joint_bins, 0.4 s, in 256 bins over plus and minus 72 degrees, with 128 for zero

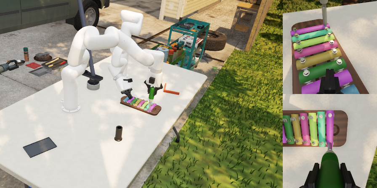R joints 6 18 29 105 -9 60 -54, 517 -46 178, 0 1 -100, 100 4 0, 35. L joints 40 11 24 152 -122 48 159, 331 -3 49, 78 -26 -56, -31 -95 1, 0. Camera 1058 -1475 1010, -35 80 -49, 88 46 12

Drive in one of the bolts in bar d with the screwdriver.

131 127 129 123 126 136 131 73 128 128 128 128 128 128 128 2
